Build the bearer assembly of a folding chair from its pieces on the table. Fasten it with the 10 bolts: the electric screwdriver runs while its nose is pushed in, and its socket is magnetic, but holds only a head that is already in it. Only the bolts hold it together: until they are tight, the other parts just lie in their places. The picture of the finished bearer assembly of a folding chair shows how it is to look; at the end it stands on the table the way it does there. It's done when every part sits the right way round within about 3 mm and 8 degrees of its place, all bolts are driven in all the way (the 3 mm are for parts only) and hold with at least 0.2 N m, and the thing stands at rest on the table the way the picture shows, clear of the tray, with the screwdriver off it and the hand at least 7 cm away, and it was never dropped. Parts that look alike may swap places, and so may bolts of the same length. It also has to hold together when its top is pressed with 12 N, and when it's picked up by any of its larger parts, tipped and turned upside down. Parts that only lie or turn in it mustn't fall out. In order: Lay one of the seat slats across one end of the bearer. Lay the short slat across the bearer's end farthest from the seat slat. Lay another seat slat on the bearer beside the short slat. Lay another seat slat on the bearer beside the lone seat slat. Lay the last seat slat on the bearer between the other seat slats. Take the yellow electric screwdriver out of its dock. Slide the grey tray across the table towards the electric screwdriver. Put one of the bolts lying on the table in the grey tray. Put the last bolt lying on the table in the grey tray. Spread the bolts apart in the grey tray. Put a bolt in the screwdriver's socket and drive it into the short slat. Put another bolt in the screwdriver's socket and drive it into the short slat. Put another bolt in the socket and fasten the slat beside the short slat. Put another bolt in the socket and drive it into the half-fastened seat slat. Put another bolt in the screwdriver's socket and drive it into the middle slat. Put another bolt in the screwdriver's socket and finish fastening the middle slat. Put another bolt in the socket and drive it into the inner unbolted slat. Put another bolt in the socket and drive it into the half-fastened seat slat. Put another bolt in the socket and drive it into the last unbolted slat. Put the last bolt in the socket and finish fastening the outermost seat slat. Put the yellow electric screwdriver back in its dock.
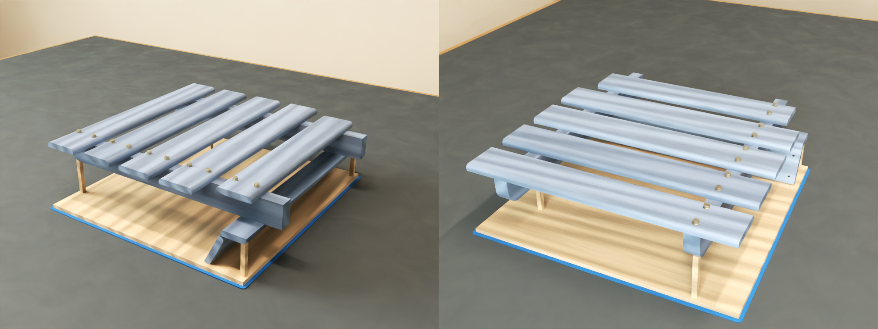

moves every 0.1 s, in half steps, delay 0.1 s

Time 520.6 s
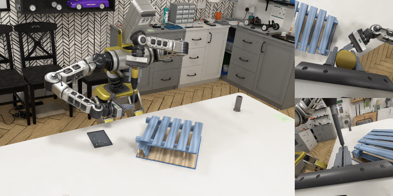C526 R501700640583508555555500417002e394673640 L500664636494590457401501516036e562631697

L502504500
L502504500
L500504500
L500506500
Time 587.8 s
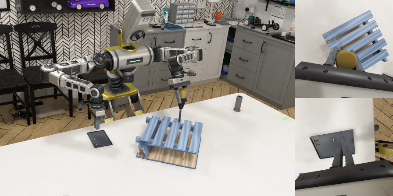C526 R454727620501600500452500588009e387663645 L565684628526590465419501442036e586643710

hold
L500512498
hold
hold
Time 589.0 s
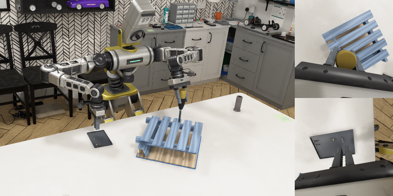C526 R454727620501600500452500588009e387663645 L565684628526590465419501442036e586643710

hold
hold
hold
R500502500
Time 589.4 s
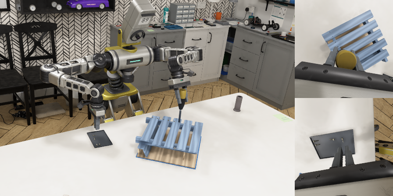C526 R454727620501600500452500588009e387663645 L565684628526590465419501442036e586643710

R498514498
R494528496 L500512498
R492536494
R492536496
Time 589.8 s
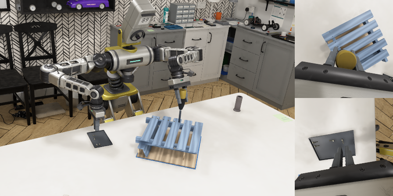C526 R454730620501600500452500588009e387663645 L565684628526590465419501442036e586644709

R496530498
R498522498
R500516498
R500512498
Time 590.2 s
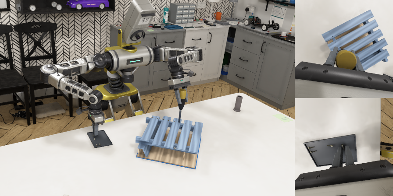C526 R453736619501600500452500588009e387664645 L565685628526590465419501442036e586644709

hold
R502502500
L500512500
hold
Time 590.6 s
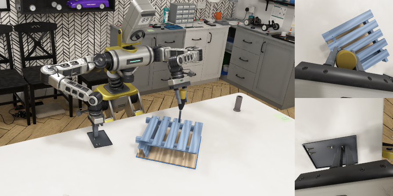C526 R452737619501600500453500588009e388665645 L565685628526590465419501442036e586644709

hold
hold
L500512498
hold
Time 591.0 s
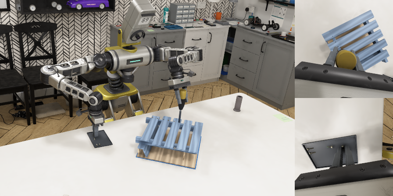C526 R453737619501600500452500588009e388665645 L566685628527590465419501441036e586644709

hold
hold
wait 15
R500502500500500500491
hold
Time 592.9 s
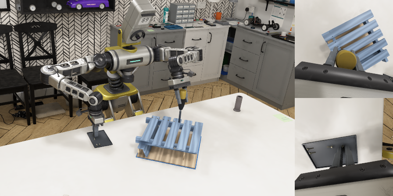C526 R453737619501600500452500588009e388665645 L566685628526590465419501442036e586644709

hold
hold
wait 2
R500498498
R500482500
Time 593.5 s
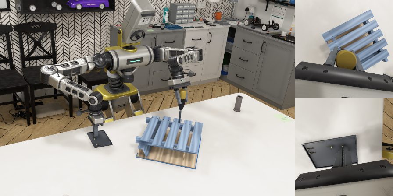C526 R453737619501600500452500588002e388665645 L566685628526590465419501442036e586644709

R502464500500494498500
R508454504504476492500
R516454505505458484500
R526462509503440472500
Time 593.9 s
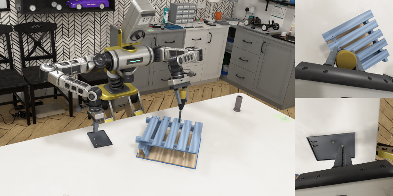C526 R454730620505600502443501582002e386662646 L566685628526590465419501442036e586644709

R532472511500426460500
R537478513496420452500
R537480515490422450500
R535478515484424451500
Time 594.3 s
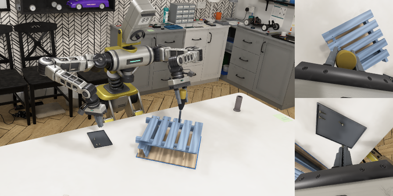C526 R461724622531595510412524542002e383656651 L566685628526590465419501442036e586644709

R533476517478426449500
R533474517474428449500
R535474519470428449500
R537474521466428449500
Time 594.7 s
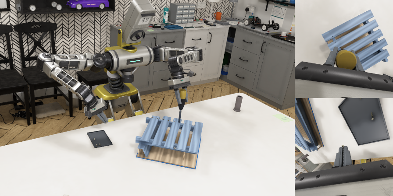C526 R468718626556581519420558488002e381652655 L566685628526590465419501442036e586644709

R539472523462428449500
R545472522456428446500
R551472522454430442500
R555472524452432436500
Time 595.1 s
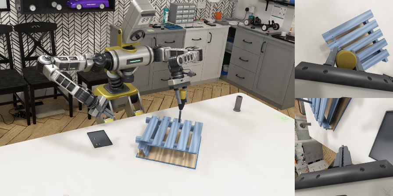C526 R476712631571563531466570437002e381655654 L566685628526590465419501442036e586644709

R559470526451436430500
R563470524453446426500
R565470524459456427500
R559474522465466433500
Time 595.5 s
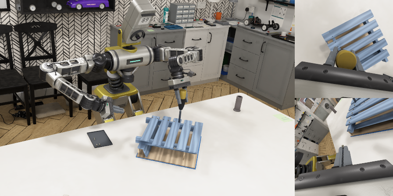C526 R489706636580537547530543415002e386662647 L566685628526590465419501442036e586644709

R551478516470476439500
R538482511476486451500
R526486507485492465500
R516492503491496478500
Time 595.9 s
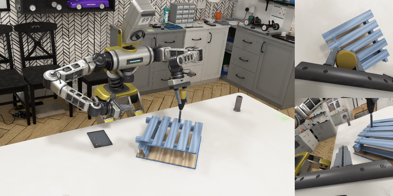C526 R498701639582516554553512416002e392670641 L566685628526590465419501442036e586644709

R512496504495498486500
R508496502496500490500
R504498500498500494500
R502500500
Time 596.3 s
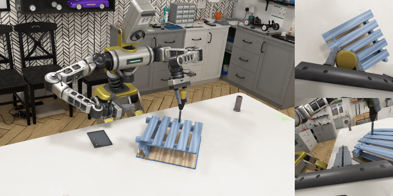C526 R501700640583508555555500417002e394673640 L566685628526590465419501442036e586644709

hold
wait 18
L500510498
L500506498
L500502500
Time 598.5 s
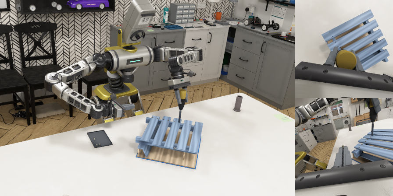C526 R501700640583507555556500417002e394673639 L566685628526590465419501442036e586644709

L500498500
L500492500
L500488500
L500480500
